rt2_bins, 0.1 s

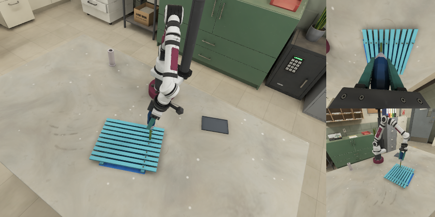R 340 142 157, 8 -24 -97, 95 31 0, 34. Camera 809 435 902, -59 -30 -75, -54 84 9

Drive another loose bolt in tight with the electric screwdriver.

0 128 128 128 128 128 128 255
